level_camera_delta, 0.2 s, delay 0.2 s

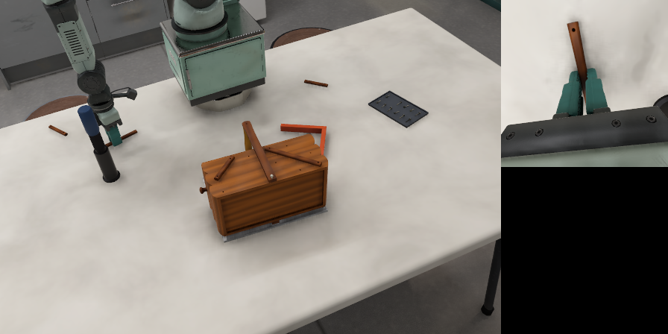R -473 908 1060, 0 100 1, 60 0 -80, 11. Camera 920, -5 70 71, 100 8 0

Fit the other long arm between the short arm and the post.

R500498500500500500489
